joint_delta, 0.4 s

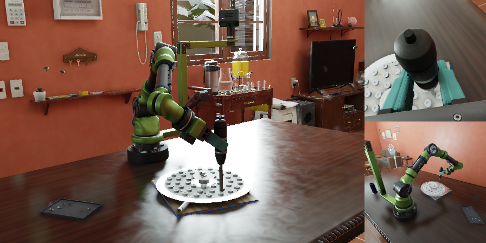R joints 11 43 -27 78 31 111 18, 498 -69 933, 22 76 -61, 96 -28 0, 37. Camera 1256 -786 1228, -77 60 -21, 62 79 -3

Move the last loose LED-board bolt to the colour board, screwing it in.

R498497499499497499504463
